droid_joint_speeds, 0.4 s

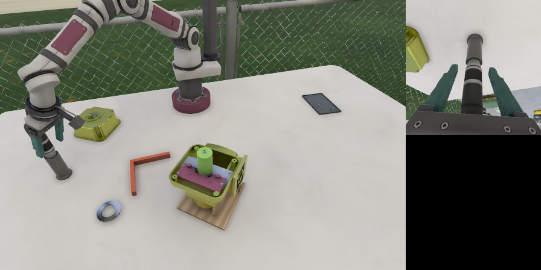R joints 45 51 66 -49 70 71, 311 -457 136, -22 -37 -90, 86 -51 0, 58. Camera 866 -125 561, -74 15 -65, 22 97 -4

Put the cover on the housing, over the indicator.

[0.00, -0.44, 0.78, 0.11, -0.33, 0.20, 0.72]
